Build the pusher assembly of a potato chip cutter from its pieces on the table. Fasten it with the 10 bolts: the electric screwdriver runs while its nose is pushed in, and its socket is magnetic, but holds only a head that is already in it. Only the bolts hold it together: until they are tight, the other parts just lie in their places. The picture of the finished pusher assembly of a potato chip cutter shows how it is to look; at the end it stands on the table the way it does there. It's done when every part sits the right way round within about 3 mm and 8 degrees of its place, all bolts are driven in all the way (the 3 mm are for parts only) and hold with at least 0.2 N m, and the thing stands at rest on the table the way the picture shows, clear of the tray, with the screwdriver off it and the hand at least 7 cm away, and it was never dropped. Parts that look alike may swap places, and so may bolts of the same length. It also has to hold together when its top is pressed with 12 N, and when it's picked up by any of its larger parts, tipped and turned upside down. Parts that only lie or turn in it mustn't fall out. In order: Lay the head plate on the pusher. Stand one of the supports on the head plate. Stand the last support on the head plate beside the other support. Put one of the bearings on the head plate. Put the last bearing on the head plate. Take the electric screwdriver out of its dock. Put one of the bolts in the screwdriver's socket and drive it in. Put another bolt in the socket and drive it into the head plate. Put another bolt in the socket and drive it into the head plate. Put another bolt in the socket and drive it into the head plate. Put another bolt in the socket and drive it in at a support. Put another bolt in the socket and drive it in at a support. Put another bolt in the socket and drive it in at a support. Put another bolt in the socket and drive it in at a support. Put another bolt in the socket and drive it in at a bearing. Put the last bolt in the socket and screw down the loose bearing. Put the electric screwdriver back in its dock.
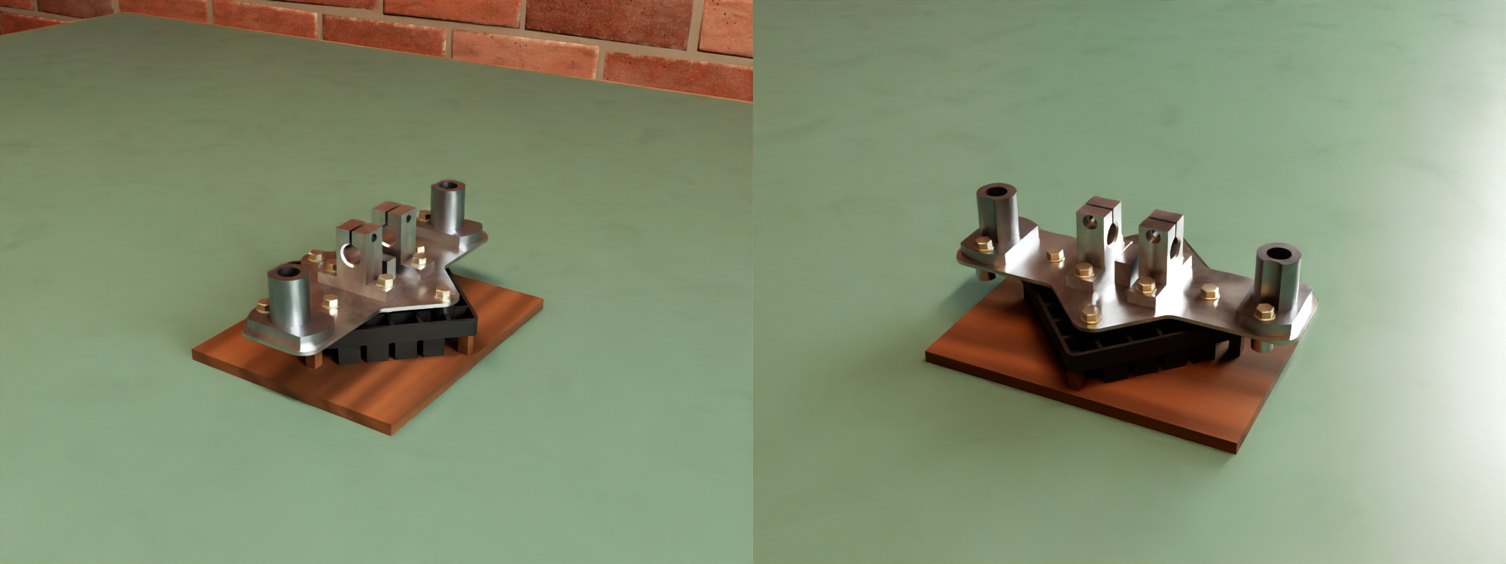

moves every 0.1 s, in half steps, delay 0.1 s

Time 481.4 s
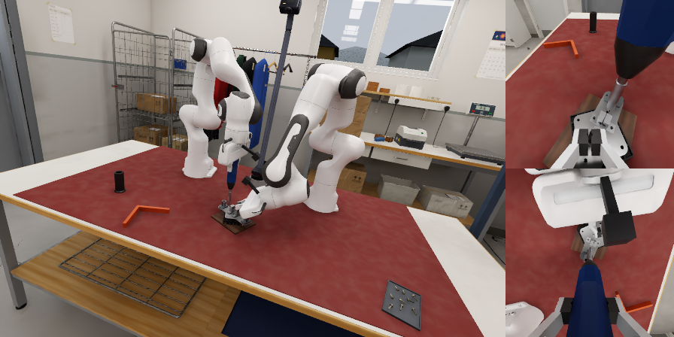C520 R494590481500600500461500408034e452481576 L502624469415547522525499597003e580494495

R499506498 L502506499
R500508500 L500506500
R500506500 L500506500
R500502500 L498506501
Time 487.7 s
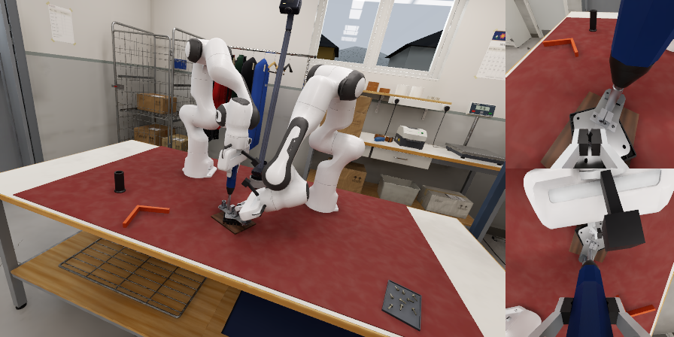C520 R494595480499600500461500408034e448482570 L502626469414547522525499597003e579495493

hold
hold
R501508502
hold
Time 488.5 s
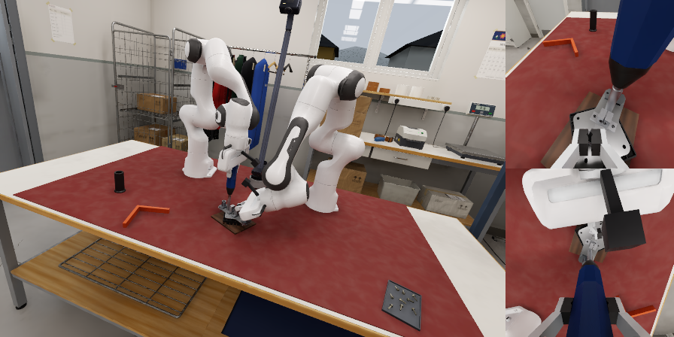C520 R494596480500600500461500408034e448482569 L502626469414547522525499597003e579495493

hold
hold
hold
hold
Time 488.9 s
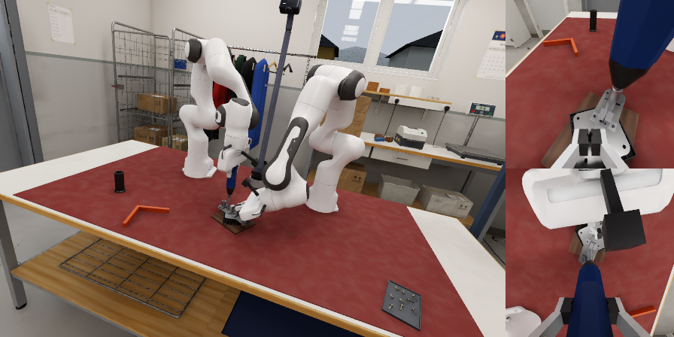C520 R494596480500600500461500408034e448482569 L502626469414547522525499597003e579495493

hold
R501506502
hold
hold
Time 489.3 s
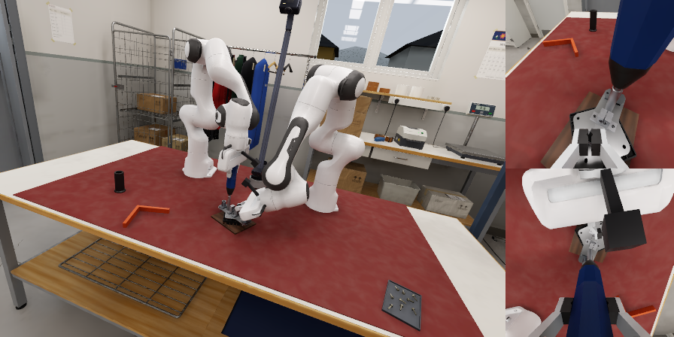C520 R494596480500600500461500408034e448482569 L502626469414547522525499597003e579495493

hold
hold
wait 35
R501504502
R501500502
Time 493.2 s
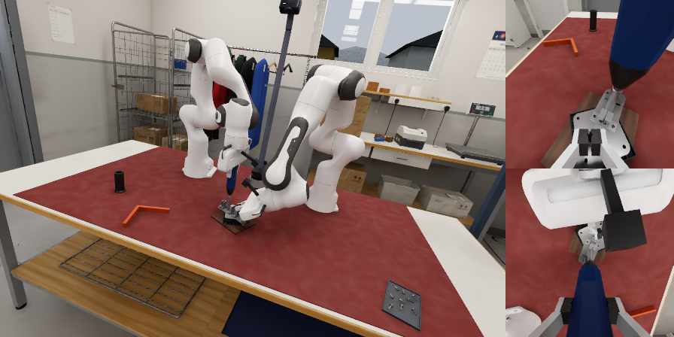C520 R494596480500600500461500408034e448482569 L502626469414547522525499597003e579495493

R501492502
R501480502
R501464502
R502442499
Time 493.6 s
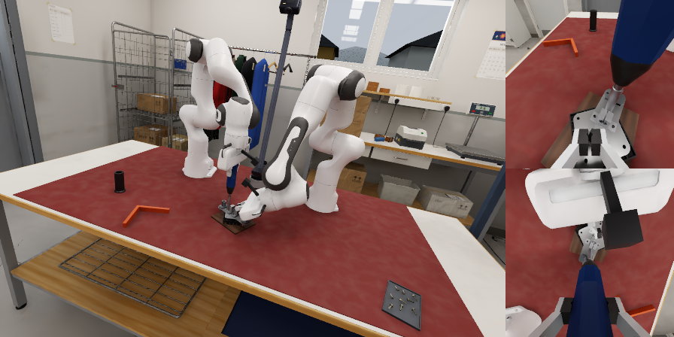C520 R494595481500600500461500408034e449482572 L502626469414547522525499597003e579495493

R499430490
R495428474 L502496501
R490436451 L510488499
R483446428500498500500 L520476496
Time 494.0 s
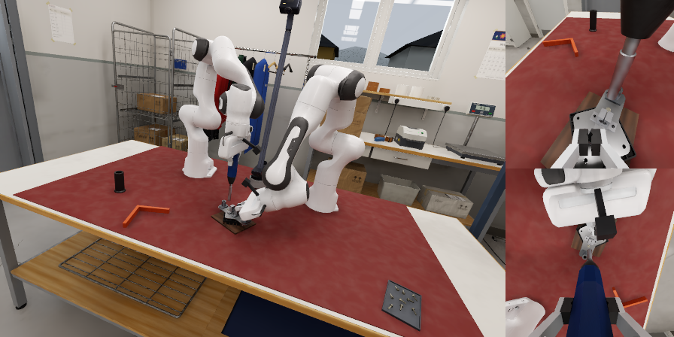C520 R494581479500600500461500408034e453481580 L503626469415547522525499597003e579495493

R476456411 L533470486498500499500
R470464405500496500500 L545466474493502498500
R462466405 L554472457486506494512
R453464412500496500500 L558482441478512490500
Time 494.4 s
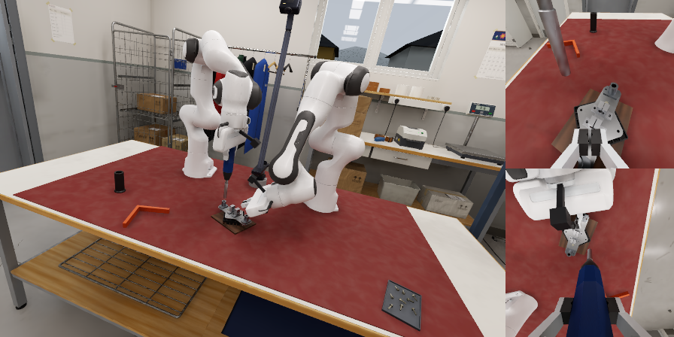C520 R489572461500600500463500407034e445483566 L509620467415548521525501597003e584490498

R445460418 L560492426471518486500
R443456425500496500500e459522452 L562500419465522481500
R442456431500496500500 L568502418463524480500
R444460437 L576504424462526478500
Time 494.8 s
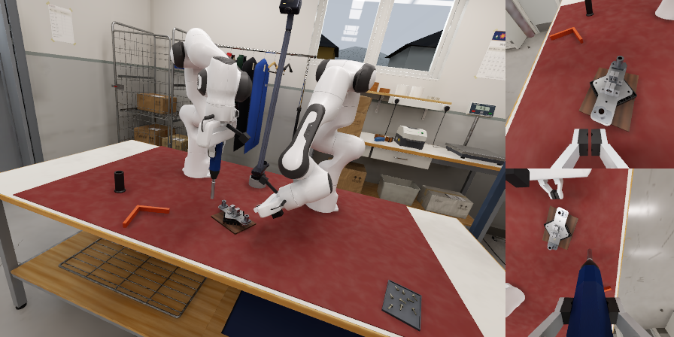C520 R480565446500600501465500406034e435487553 L520617455421558520535515593003e589488499

R457468446500498500500 L582504432464526477500
R474476460498498501500 L584504440466528477500
R489486476498498501500 L590504444468530476500
L594506452470532477500
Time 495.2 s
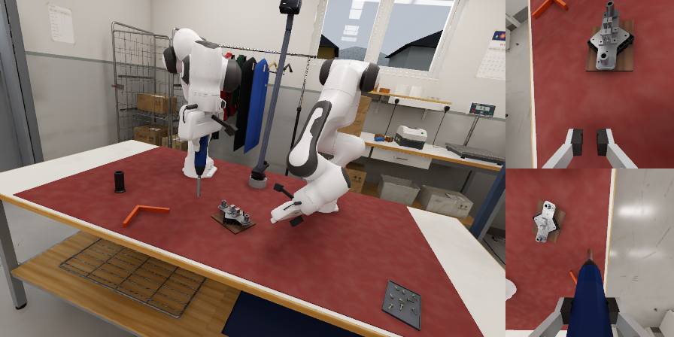C520 R469557432500600501468501405034e430492545 L539618438438576516558531575015e593488499

L595510455471532479500
L595514455473532481500
L592514450476534482500
L591516440477536484500
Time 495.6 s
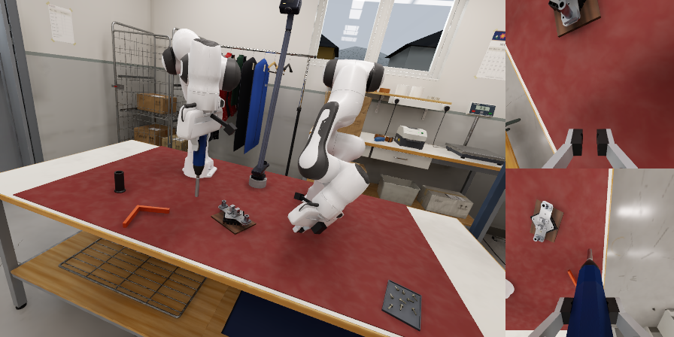C520 R469557431500600500468500405034e430492544 L557620430452587513576535554015e596487498

L588518437479538485500
L585518435481538487500
L581514435481538487500
L580514433481538487500
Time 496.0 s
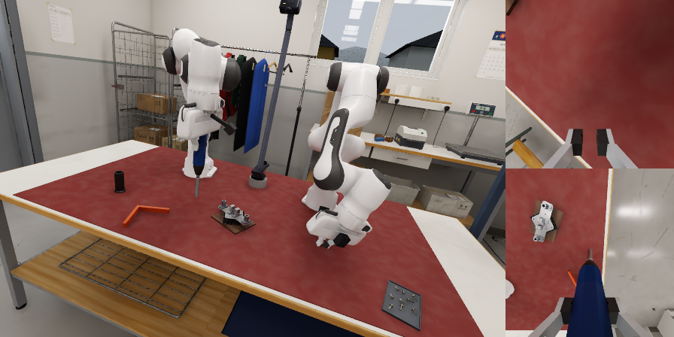C520 R469557431500600500468500405034e430492544 L578623416466594510593531522015e598490491

L582514432483538486500
L582516432485538486500e500528458
L582516432485538486500
L583516436487538485500
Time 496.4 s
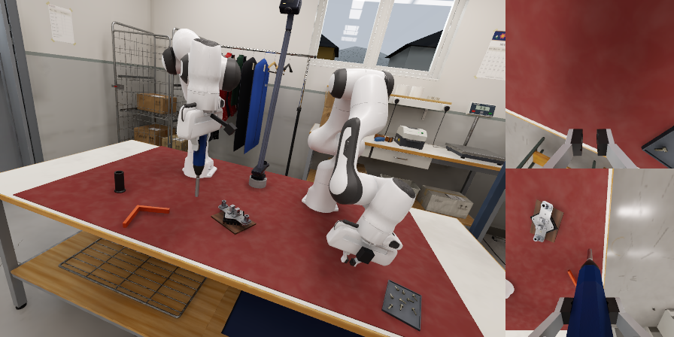C520 R469557431500600500468500405034e430492544 L594626404476597507597524494015e599496483

L587516435489538484500
L583520434489540484500
L578520438489538484500
L569516444492534486500
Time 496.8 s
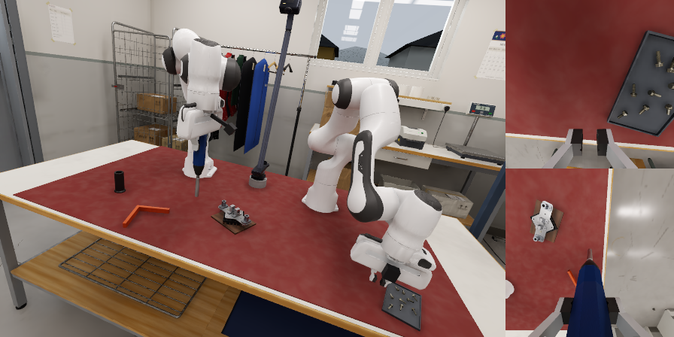C520 R469557431500600500468500405034e430492544 L614630388490599504591510460015e602503474

L556512456495528489500
L539508470496518493500
L522504481496510495500
hold
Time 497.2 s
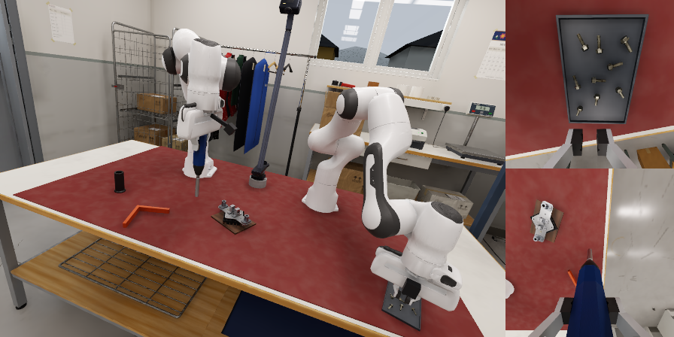C520 R469557431500600500468500405034e430492544 L626633380498600502582502442015e605509468

hold
hold
hold
hold
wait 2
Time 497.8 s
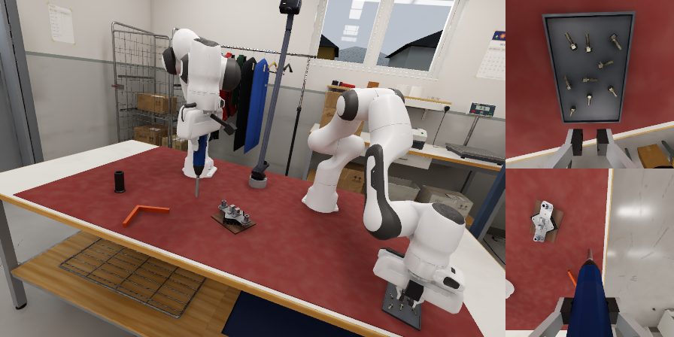C520 R469557431500600500468500405034e430492544 L627633378500600500580500440015e605510467

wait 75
L501502502500500500494
L503512503
L504524507
L508534512
L508534512
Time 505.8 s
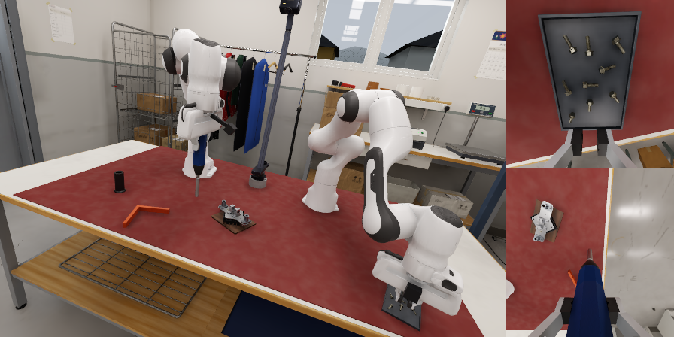C520 R469557431500600500468500405034e430492544 L628636379500600500580500440015e605511466

L507528508
L503520503
L500512500
L499508498
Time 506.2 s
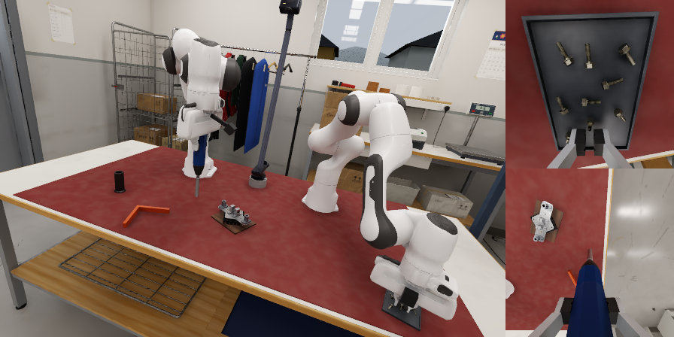C520 R469557431500600500468500405034e430492544 L629642381500600500580500440008e606513464

L499506498
L502506499
L500504500
L500504500
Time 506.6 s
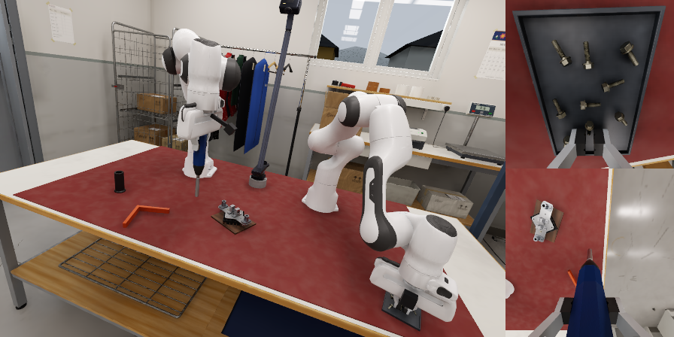C520 R469557431500600500468500405034e430492544 L629643380500600500580500440008e606514464

hold
hold
L500500500500500500491
hold
hold
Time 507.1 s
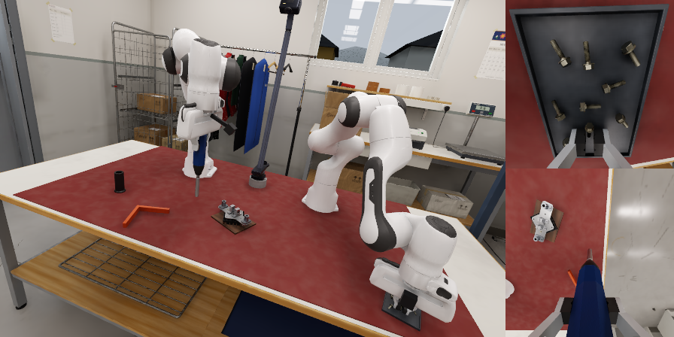C520 R469557431500600500468500405034e430492544 L629644380500600500580500440008e606515463

hold
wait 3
L500498500
L500494500
L500480500
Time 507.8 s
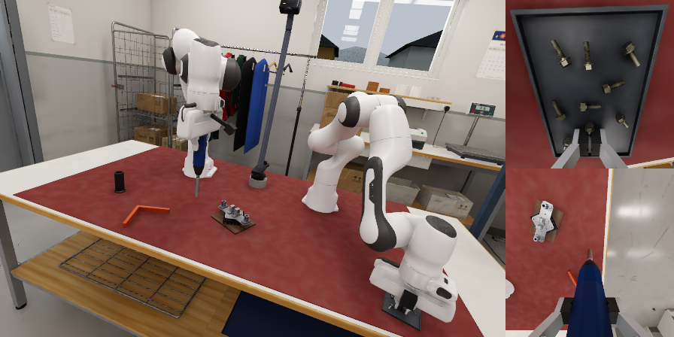C520 R469557431500600500468500405034e430492544 L629643380500600500580500440002e606515463

L500460500
L500450500
L500456500
L501474502
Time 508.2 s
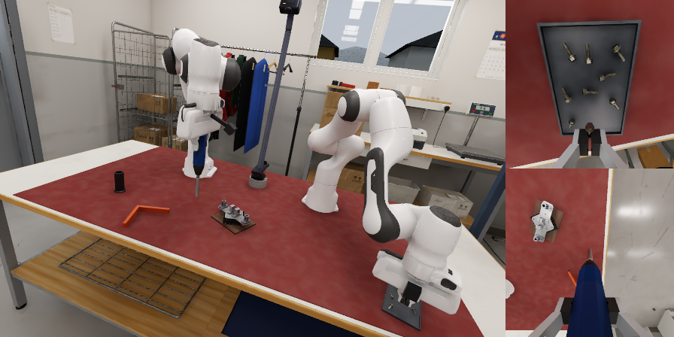C520 R469557431500600500468500405034e430492544 L629635381500600500580500440002e606510467

hold
hold
hold
hold
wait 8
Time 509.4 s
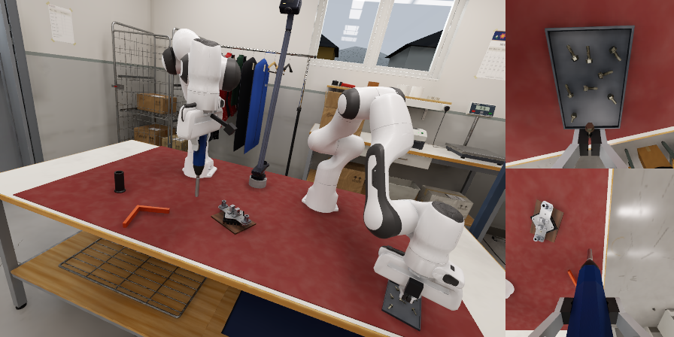C520 R469557431500600500468500405034e430492544 L629633381500600500580500440002e606509468

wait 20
R500498500
R500502500
R502508499e508498500
R504514501e517496501
R504516501e524494505
R502516501e527494507
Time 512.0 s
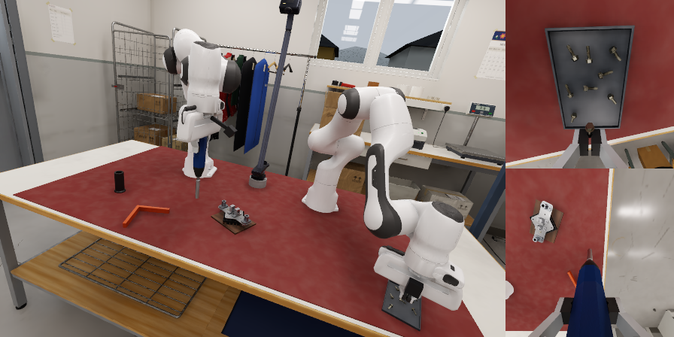C520 R469559431500600500468500405034e432492544 L629633381500600500580500440002e606509468

R502512501e529494506
R502506501e529494508
R500500500e531496507
R498492499e529496508
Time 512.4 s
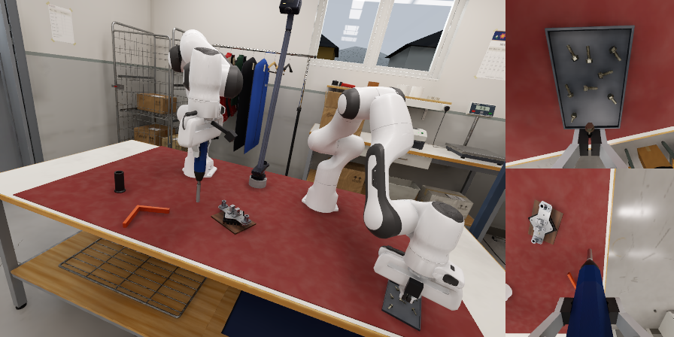C520 R470562431500600500468500405034e438491545 L629633381500600500580500440002e606509468

R498486499e527496507
R498484501e523496508
R498480501e521498506
R498480499
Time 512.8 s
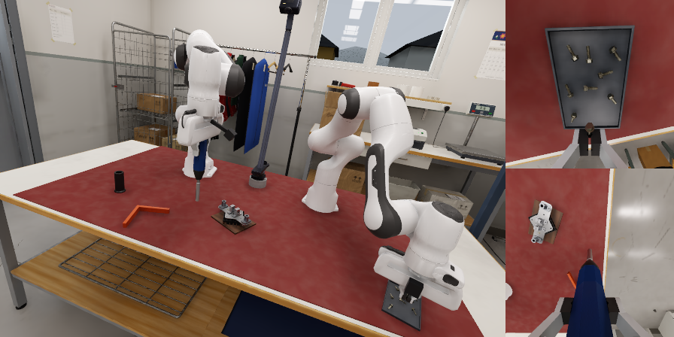C520 R469560431500600500468500405034e443490547 L629633381500600500580500440002e606509468

R498484499e513500502
R500488500
hold
hold
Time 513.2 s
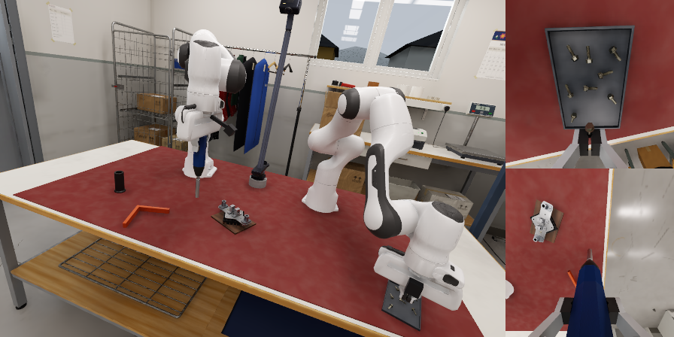C520 R469557431500600500468500405034e446490548 L629633381500600500580500440002e606509468

hold
hold
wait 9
L494498502501496502500
L482496509504490505500
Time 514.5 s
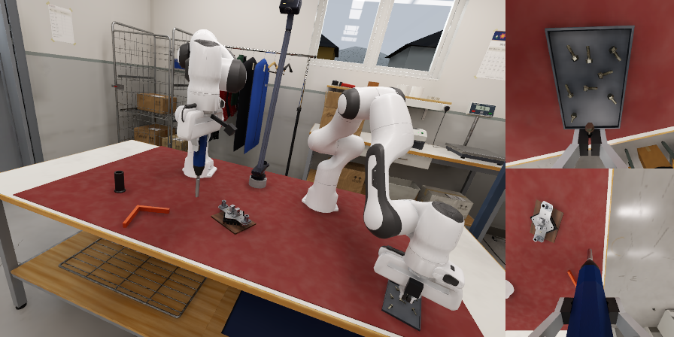C520 R469557431500600500468500405034e446490548 L629633381500600500580500440002e606509468

L464492519507482510500
L443488531513472517500e488484516
L426482540519462522500
L412474549523456522500
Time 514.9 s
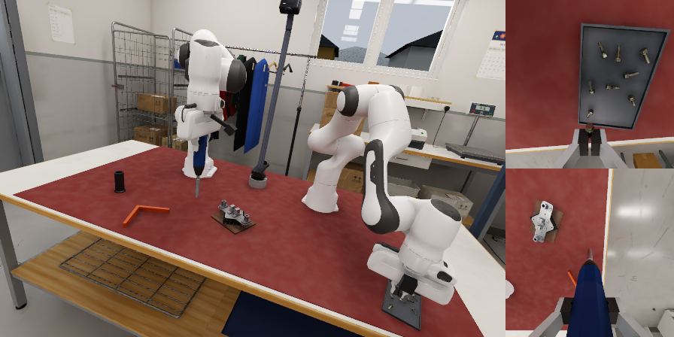C520 R469557431500600500468500405034e446490548 L624632383494600504586507449002e605506470

R500496500 L405474553528454523500
L401472554532454524500
L403474553534454523500
L403472552535456521500
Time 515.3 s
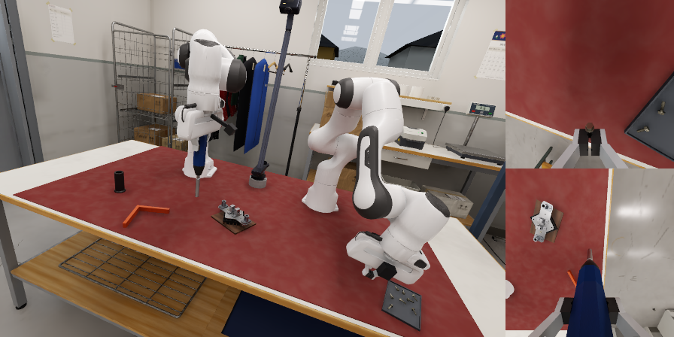C520 R469557431500600500468500405034e446490548 L602627395472595517595530487002e602501476

L401472554539458520500
L401470554541460517500
R500498500 L403472553542462517500
L405476553544464516500
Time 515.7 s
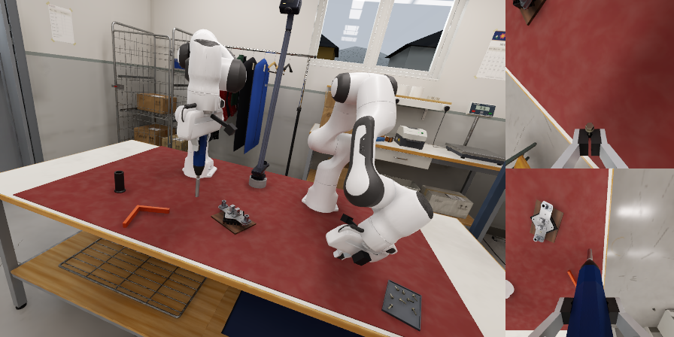C520 R469557431500600500468500405034e446490548 L582621406452583529587541527002e601498480

R504498501 L404482551544468516500
R514498506 L402486550543474519500
R533500513 L401490552543478519500
R556500519 L402492556543480519500
